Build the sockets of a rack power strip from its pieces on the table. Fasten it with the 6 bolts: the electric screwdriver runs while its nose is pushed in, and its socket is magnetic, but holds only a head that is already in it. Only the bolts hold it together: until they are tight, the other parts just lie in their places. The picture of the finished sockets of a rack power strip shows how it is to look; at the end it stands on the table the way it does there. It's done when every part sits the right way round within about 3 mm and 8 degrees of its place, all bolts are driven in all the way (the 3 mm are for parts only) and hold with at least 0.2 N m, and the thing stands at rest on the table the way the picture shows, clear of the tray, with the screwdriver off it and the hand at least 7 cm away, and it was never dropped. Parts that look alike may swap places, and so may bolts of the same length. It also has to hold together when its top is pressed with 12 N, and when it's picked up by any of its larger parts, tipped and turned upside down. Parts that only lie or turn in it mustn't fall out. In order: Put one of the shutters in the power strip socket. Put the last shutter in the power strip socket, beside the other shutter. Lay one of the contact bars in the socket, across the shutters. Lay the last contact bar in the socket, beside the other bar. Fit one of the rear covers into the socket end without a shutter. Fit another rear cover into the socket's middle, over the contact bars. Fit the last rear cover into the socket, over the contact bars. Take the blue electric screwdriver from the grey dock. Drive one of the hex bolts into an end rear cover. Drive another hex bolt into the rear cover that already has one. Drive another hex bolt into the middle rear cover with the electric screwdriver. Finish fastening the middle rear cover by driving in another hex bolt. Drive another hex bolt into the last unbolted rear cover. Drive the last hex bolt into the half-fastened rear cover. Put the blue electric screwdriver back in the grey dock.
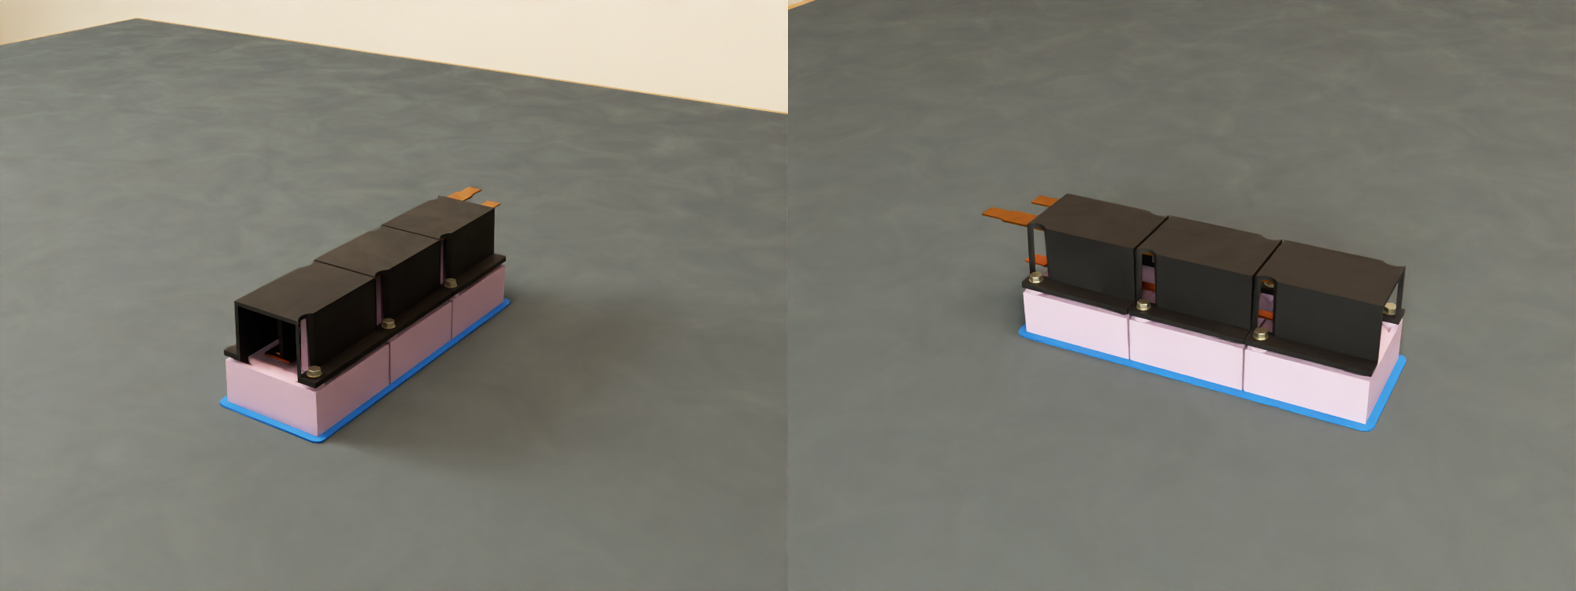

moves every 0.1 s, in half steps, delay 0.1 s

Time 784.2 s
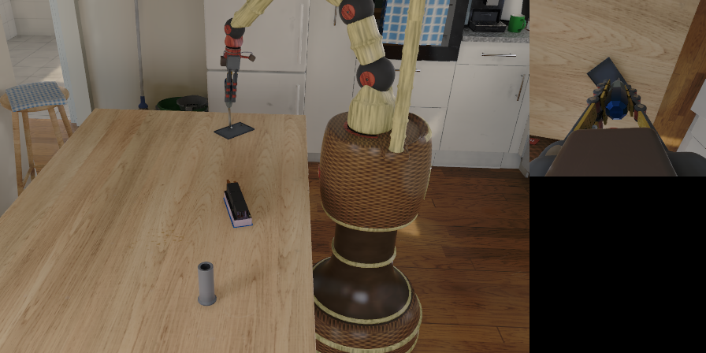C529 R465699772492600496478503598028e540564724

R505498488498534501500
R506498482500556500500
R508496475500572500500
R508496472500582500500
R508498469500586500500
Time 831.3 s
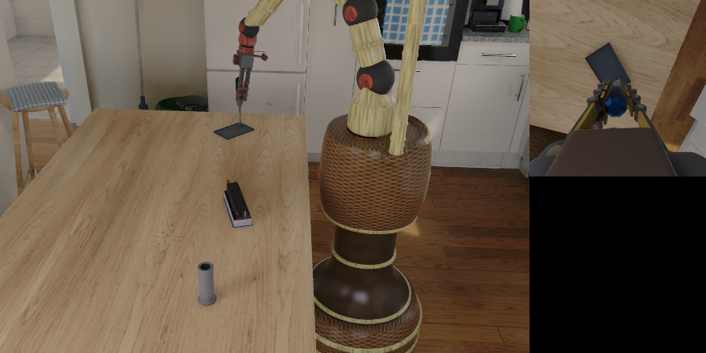C529 R476699774488599494483504599028e547561724

R490496464500586500500
R490496464498588501500
R490496464498586501500
R492498465498586501500
R491498468498588501500
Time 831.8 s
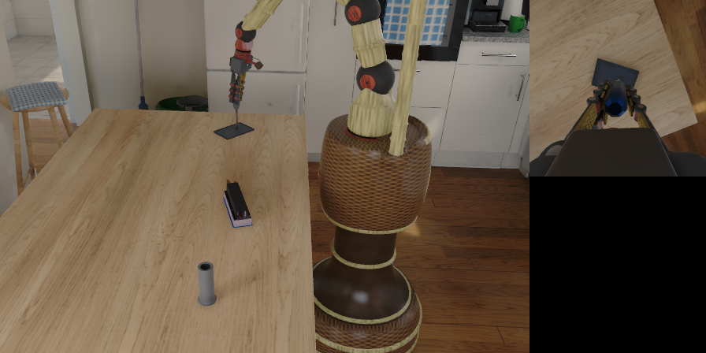C529 R473699765487599506564504576028e546558716

R493496467497588500500
R492496465497586500500
R492496465500586500500
R490498464500586500500
R487496463500582500500
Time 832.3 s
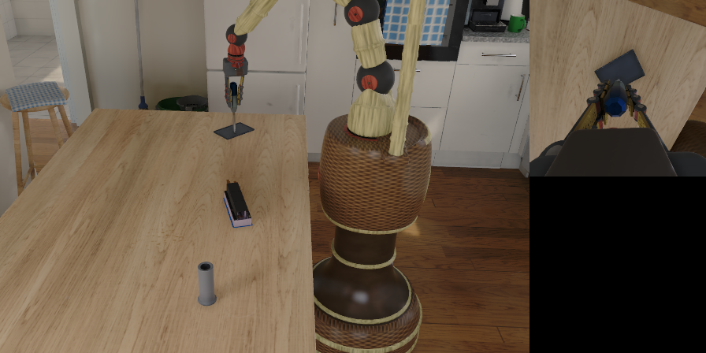C529 R472699756496599513600504507028e542559711

R489496468498568501500
R494496474500550503500
R499496480500528503500
R503494485500512500500
R502492490
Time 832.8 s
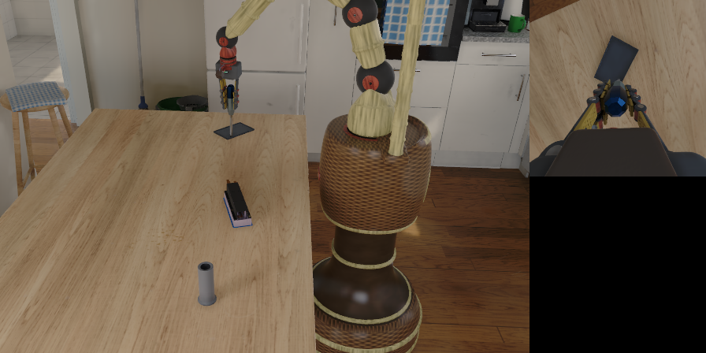C529 R470699749500599514595504469028e540560708

R502490496
R504488502497500503500
R509486511491504505500
R515488527481510508500
R519494541471514512500
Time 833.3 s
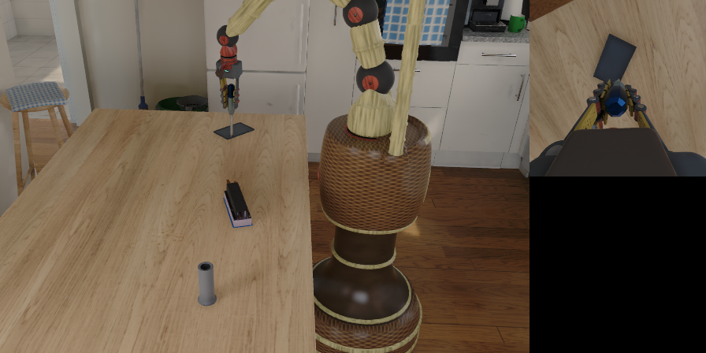C529 R471697750499600509594504466028e542559711

R525502552463518515500
R529506556459518519500
R534512555457516521500
R534520553458514522500
R530526548460508524500
